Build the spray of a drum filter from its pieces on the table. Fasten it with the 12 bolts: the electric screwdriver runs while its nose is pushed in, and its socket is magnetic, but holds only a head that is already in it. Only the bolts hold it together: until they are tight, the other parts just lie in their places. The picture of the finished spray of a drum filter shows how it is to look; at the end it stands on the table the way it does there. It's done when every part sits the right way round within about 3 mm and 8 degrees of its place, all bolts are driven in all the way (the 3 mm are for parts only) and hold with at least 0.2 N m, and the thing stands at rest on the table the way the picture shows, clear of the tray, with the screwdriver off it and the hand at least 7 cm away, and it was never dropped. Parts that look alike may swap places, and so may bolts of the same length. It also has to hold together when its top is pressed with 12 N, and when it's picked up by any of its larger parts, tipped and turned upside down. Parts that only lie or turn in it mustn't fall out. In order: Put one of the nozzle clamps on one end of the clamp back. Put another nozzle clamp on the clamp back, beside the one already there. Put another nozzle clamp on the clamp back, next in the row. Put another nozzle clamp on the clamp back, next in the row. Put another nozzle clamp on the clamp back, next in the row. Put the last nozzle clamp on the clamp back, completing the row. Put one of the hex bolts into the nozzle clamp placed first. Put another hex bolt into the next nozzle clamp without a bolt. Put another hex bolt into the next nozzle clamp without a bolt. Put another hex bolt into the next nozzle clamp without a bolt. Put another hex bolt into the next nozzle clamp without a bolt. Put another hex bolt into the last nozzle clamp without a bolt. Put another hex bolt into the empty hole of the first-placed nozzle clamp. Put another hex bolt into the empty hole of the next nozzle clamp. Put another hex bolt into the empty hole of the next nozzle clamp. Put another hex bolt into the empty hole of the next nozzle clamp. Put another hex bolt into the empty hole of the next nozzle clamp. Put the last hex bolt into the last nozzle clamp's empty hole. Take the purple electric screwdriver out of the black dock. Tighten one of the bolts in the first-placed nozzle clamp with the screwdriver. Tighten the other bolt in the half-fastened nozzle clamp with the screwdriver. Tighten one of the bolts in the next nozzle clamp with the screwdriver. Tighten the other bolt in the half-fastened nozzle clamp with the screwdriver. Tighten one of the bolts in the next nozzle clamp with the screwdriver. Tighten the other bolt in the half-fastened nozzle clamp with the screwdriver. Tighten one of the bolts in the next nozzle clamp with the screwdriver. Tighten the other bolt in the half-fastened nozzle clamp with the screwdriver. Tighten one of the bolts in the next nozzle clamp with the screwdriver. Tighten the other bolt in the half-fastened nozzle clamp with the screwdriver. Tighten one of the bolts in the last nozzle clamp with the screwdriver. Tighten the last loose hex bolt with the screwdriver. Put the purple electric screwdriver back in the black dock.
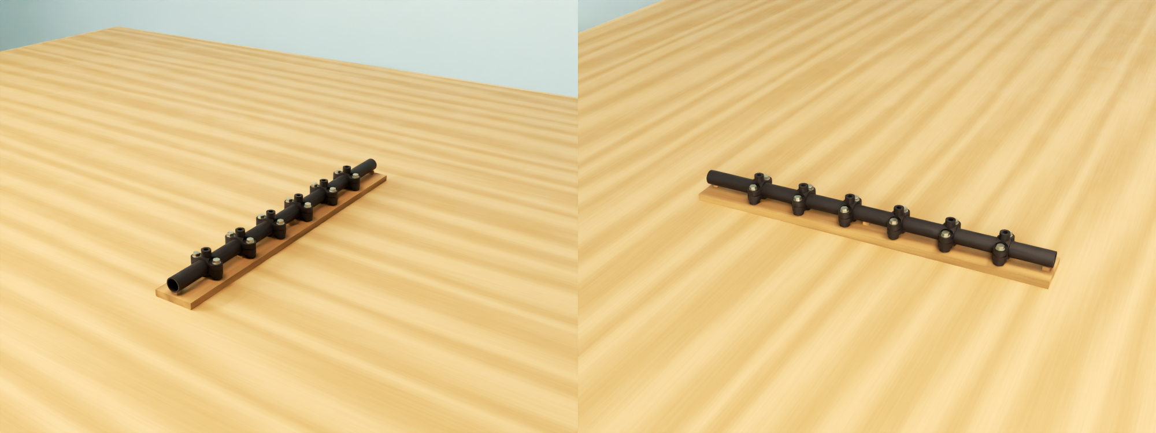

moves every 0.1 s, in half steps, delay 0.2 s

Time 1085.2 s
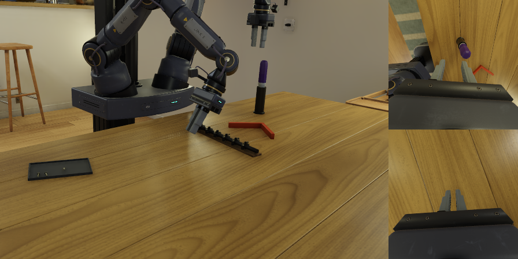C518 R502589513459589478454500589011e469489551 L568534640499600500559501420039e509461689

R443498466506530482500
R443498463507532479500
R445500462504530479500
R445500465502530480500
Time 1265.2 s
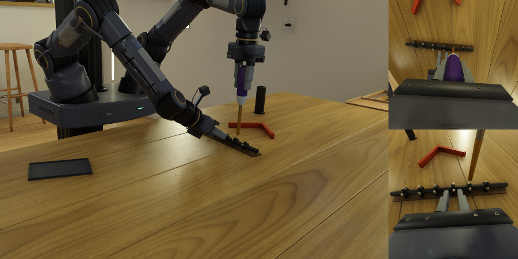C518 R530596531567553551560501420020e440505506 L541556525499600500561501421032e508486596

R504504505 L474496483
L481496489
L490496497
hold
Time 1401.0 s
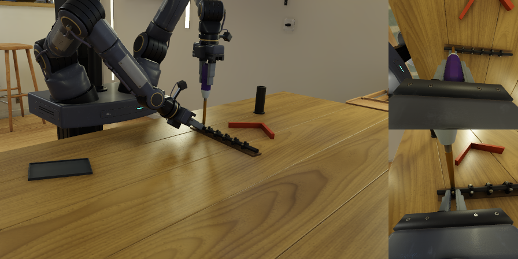C518 R512598559567553552560501420011e431507499 L515560561499600500561501421031e498466629

L498506501
hold
hold
hold
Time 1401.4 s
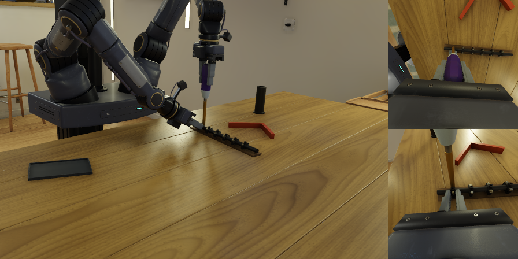C518 R512598559567553552560501420011e432507499 L515560561499600500561501421031e498466629

hold
L498506501
hold
hold
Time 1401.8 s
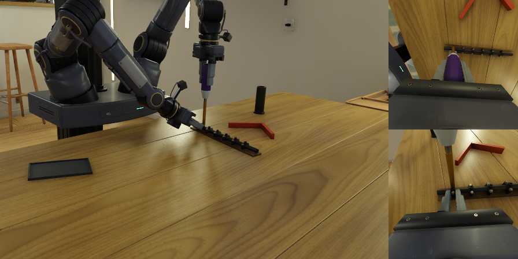C518 R512598559567553552560501420011e431507499 L515560561499600500561501421031e498466629

hold
L498506501
hold
hold
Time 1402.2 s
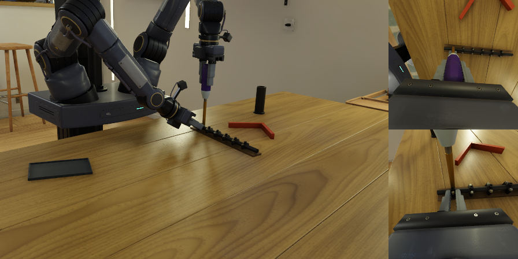C518 R512598559567553552560501420011e432507499 L515561561499600500561501421031e499466629

hold
hold
L498506501
hold
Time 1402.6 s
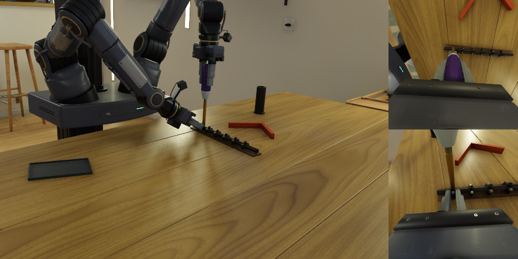C518 R512598559567553552560501420011e432507499 L515561561499600500561501421031e499466629

hold
L498508501
R498502501498500501500 L498506501
hold
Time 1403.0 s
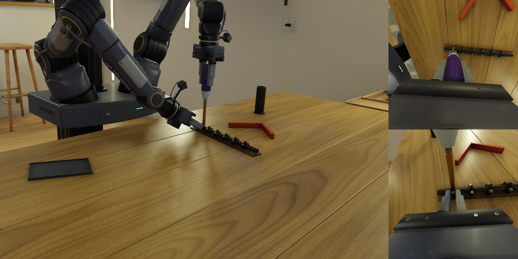C518 R512598559567553552560501420011e432507499 L515561561499600500561501421032e499466629

hold
hold
hold
hold
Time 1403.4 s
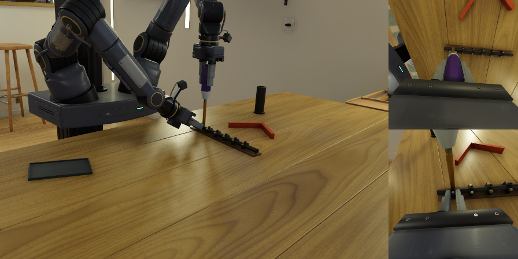C518 R512598559567553551560501420011e432507499 L515561561499600500561501421032e499466629

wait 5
L498506501
hold
hold
hold
hold
Le508506501
hold
hold
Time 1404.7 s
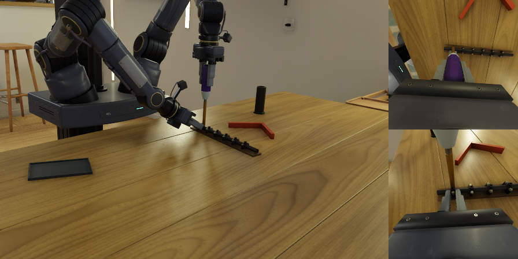C518 R512598559567553551560501420011e432507499 L515561561499600500561501421032e499467629

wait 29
L498504501
L498500501
L498494501
L497484500
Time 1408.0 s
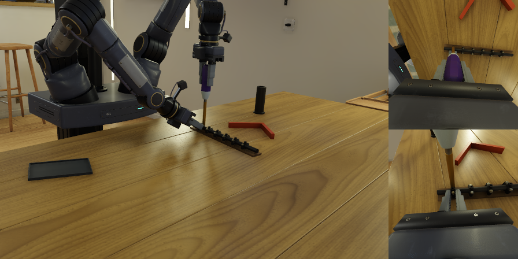C518 R512598559567553551560501420011e432507499 L515561561499600500561501421032e499467629

L497476500
R497500500 L497472500
R497498500500500500509 L498480501
hold
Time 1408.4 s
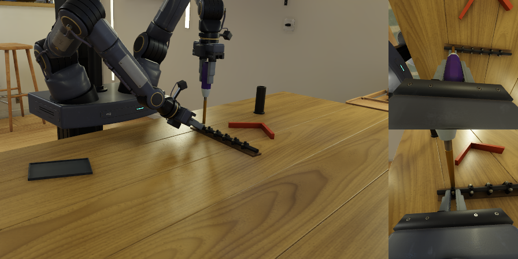C518 R512598559567553551560501420011e431507499 L515557561499600500561501421032e498466631

hold
L498496501
hold
hold
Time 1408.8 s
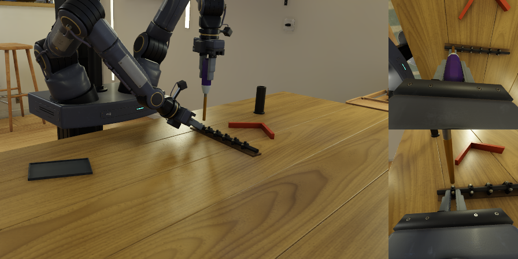C518 R512598559567553552560501420011e431507499 L515556561499600500561501421032e498466631

hold
L498498501
R496498501
R492496499
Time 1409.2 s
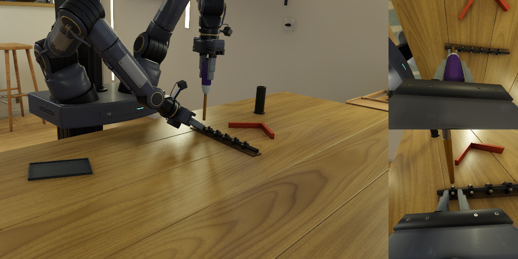C518 R512597559567553552560501420020e431507499 L515556561499600500561501421032e498466631

R487492493
R485486484
R489484476
R508490465
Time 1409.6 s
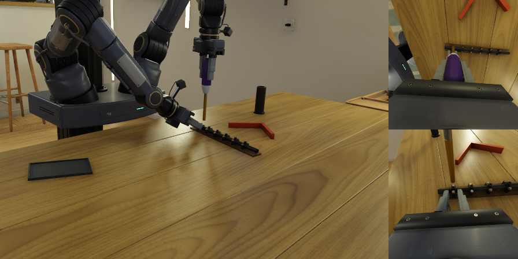C518 R510596558567553551560501420020e428505498 L515556561499600500561501421032e498466631

R528498458
R532504470
R526508487 L497498500
R520510502 L493496498
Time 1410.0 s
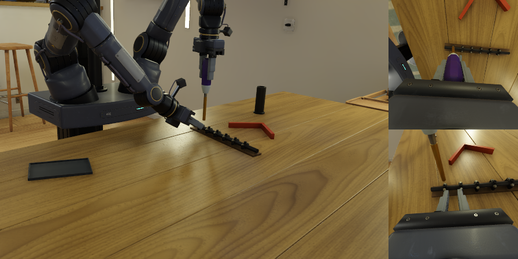C518 R513595550567553551560501420020e429504499 L515556561499600500561501421032e498466631

R514510512 L487496493
R510508510 L476496486
R507504505 L472496481
L478494484
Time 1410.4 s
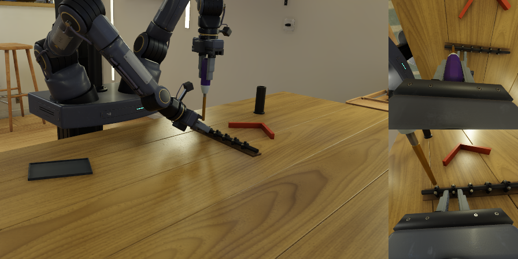C518 R518597550567553552560501420020e432506500 L513556560499600500561501421032e498466630

L487496493
hold
hold
R498500501500500500489
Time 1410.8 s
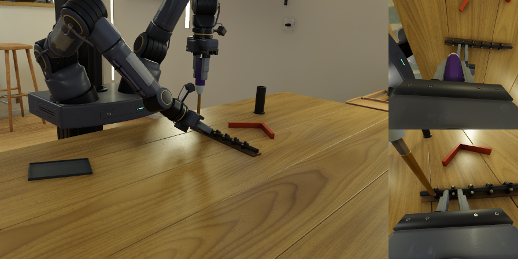C518 R519598550567553552560501420020e432507500 L509555557499600500561501421032e498466628

hold
hold
hold
hold
R500498503
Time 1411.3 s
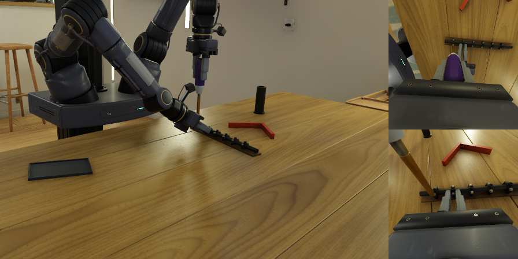C518 R519598550567553552560501420011e433507500 L509555557499600500561501421032e498466628

R500498503499500498497
R498500501
R500502500500500500500
hold
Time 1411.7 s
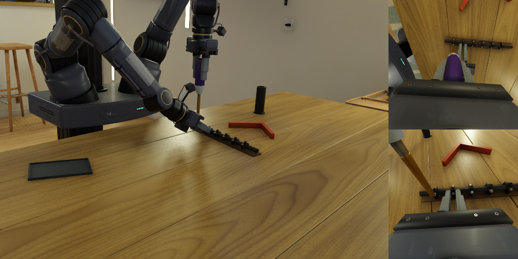C518 R519598551567553551560501420011e432507499 L509555557499600500561501421032e498466628

hold
hold
hold
hold
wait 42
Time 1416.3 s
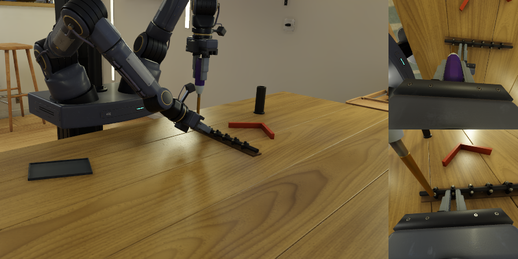C518 R519598551567553552561501420011e433507500 L509555557499600500561501421032e498466628

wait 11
L500496503
L505498506
L506502508
L506504508
L505504506
L502504503
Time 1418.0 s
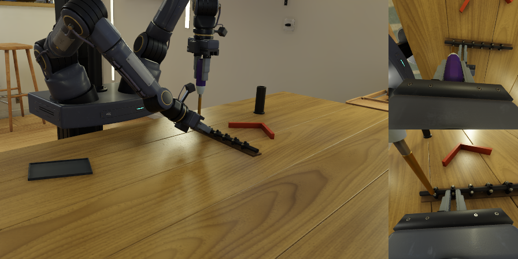C518 R519598551567553552561501420011e433507500 L510556558499600500561501421032e498466629

L498502501
hold
hold
hold
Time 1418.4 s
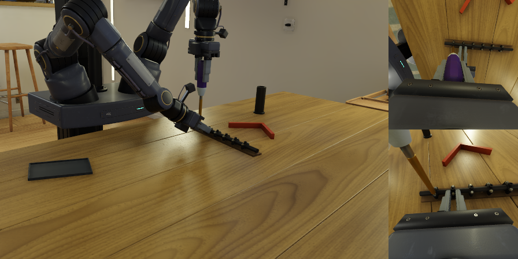C518 R519598551567553552561501420011e433507500 L511557558499600500561501421032e498466628

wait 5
L498498501
L498502501
L498504501
L498506501
L498506501
L498506501
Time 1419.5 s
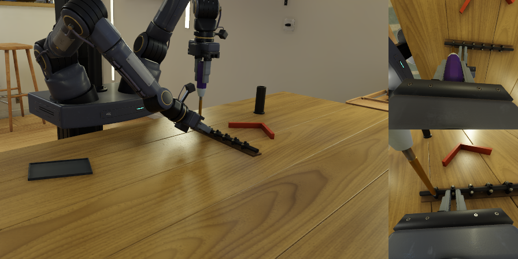C518 R519598551567553552561501420011e433507500 L511558558499600500561501421032e498467628

L498506501
L498506501
hold
hold
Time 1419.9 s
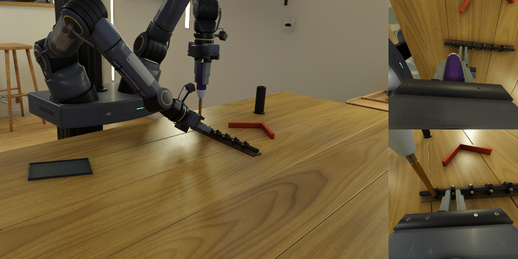C518 R519598551567553552561501420011e433507500 L511559558499600500561501421032e499467627

L500506503
hold
L498504501
hold
